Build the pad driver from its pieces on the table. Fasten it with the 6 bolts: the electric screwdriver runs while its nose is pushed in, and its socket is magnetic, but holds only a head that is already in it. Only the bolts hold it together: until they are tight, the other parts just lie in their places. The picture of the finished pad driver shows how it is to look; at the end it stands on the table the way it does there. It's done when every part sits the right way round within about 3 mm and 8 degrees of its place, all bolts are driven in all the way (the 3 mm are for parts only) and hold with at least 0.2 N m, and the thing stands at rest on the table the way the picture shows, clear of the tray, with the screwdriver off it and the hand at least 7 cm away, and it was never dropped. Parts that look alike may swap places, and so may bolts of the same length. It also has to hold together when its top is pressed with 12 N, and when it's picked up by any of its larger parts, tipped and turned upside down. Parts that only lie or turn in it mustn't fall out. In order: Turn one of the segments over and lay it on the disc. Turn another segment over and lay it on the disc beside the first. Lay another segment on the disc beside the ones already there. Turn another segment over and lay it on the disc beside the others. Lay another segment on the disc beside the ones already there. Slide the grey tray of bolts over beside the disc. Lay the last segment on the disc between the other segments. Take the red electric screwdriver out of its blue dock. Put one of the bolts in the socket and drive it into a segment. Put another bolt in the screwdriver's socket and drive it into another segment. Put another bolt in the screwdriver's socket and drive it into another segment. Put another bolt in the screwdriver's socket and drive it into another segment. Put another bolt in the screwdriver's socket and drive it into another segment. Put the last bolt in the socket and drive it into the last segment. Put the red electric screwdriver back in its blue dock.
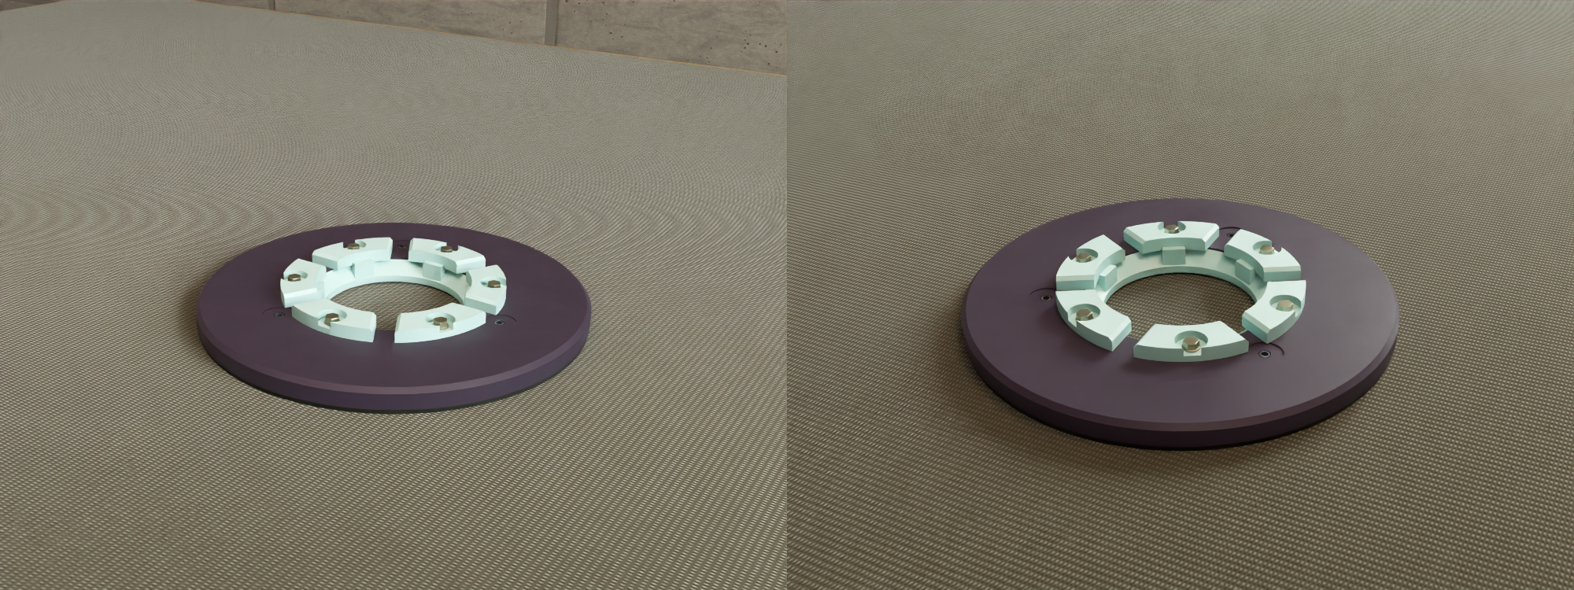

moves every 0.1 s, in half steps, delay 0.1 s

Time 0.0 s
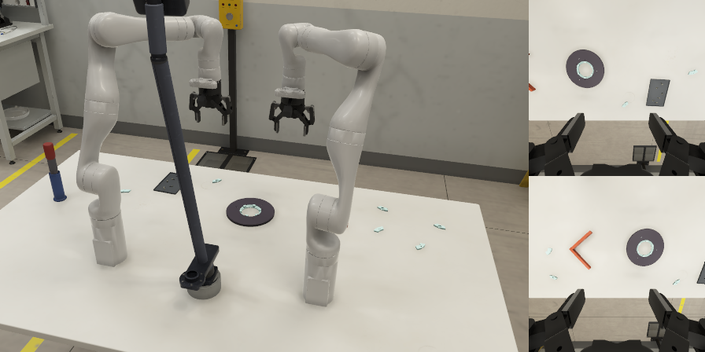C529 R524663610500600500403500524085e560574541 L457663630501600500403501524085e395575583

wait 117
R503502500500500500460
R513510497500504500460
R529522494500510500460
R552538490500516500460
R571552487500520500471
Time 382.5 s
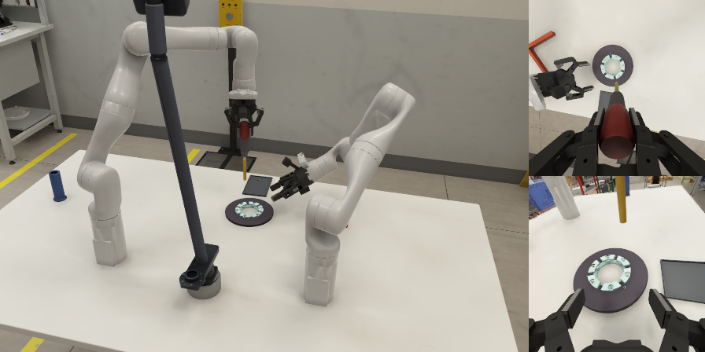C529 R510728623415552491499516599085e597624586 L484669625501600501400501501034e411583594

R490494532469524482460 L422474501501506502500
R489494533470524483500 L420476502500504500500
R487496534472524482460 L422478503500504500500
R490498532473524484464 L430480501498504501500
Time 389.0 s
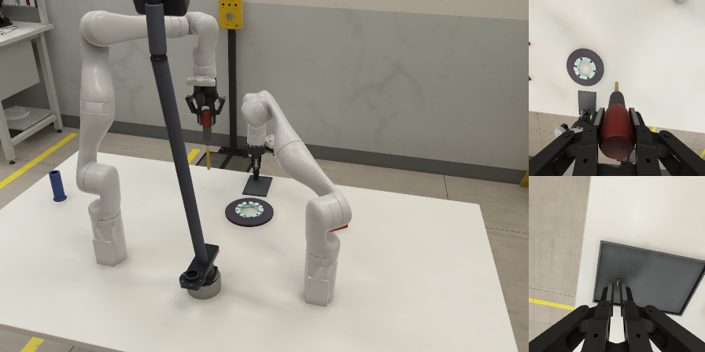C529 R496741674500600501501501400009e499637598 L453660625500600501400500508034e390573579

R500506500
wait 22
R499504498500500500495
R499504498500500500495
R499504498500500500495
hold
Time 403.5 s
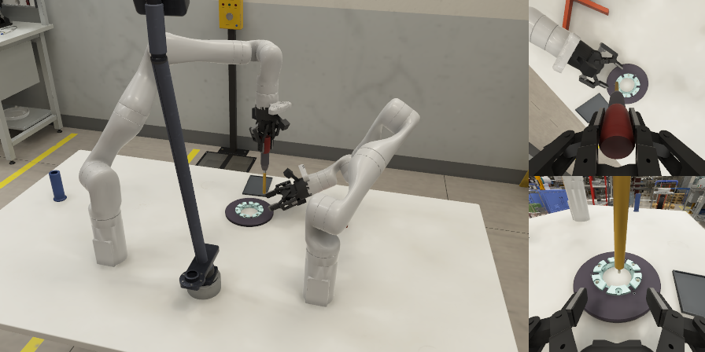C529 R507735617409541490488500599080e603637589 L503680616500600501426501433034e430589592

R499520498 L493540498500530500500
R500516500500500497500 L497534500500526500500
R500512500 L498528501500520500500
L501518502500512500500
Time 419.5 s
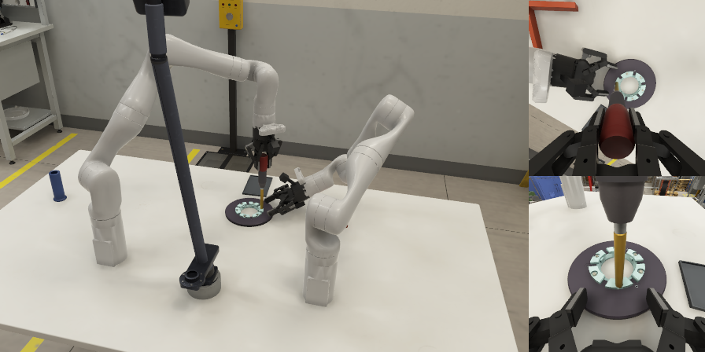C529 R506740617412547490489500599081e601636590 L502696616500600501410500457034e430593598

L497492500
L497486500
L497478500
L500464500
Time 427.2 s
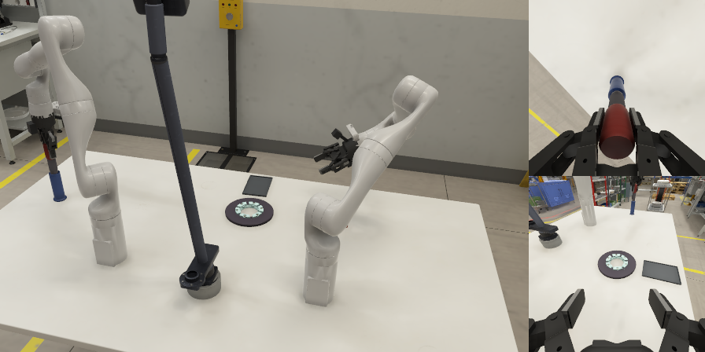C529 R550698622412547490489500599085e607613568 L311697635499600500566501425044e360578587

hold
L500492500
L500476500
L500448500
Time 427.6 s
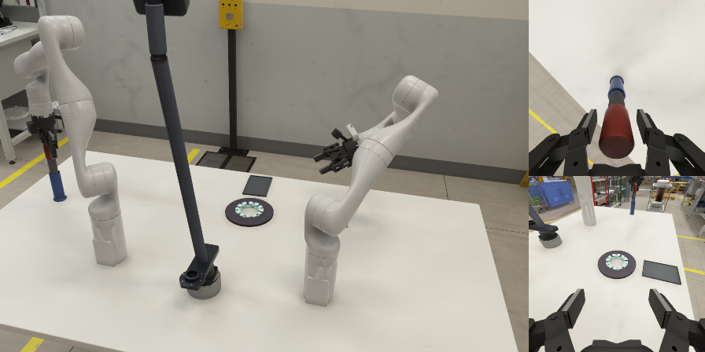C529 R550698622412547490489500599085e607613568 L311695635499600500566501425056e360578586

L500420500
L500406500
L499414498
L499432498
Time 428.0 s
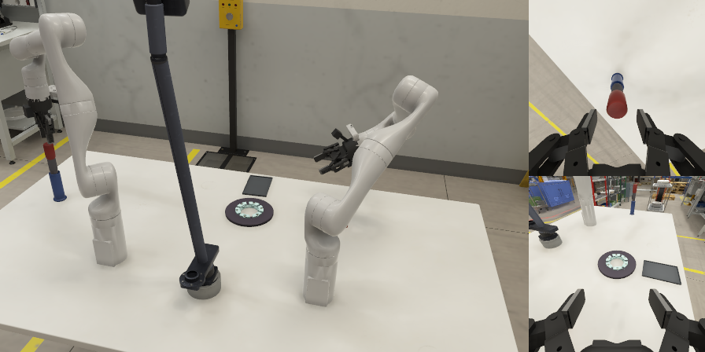C529 R550698622412547490489500599085e607613568 L311680635498600500566501425056e363576582

L500454500
L500474500
hold
hold
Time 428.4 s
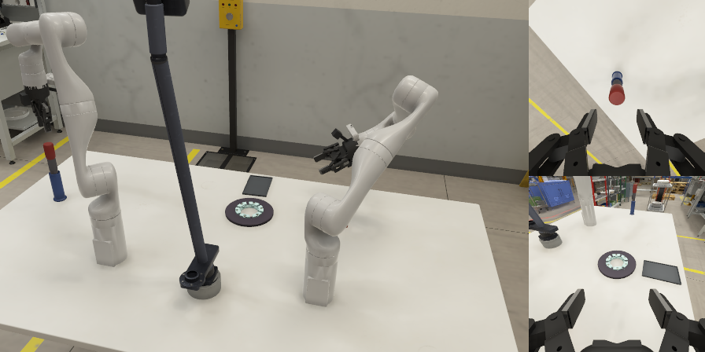C529 R550698622412547490489500599085e607613568 L311671635498600500566501425056e365575579

hold
hold
hold
hold
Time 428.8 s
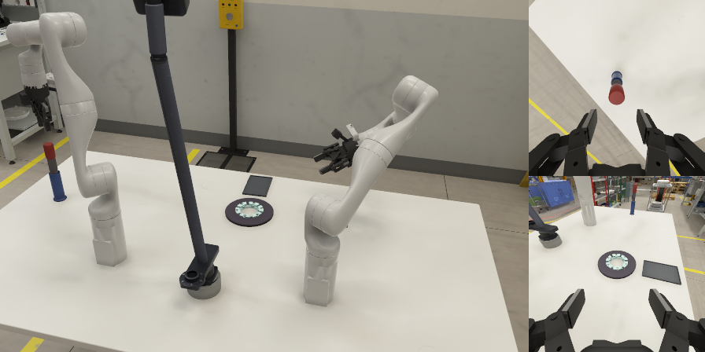C529 R550698622412547490489500599085e607613568 L311671635499600500566501425056e365575580

hold
hold
hold
hold
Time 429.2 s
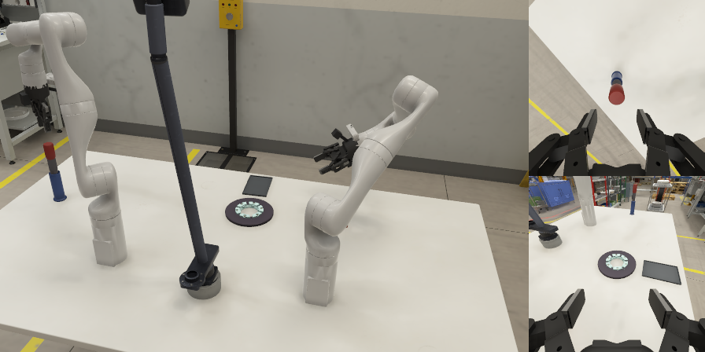C529 R550698622412547490489500599085e607613568 L311671635499600500566501425056e365575580

done
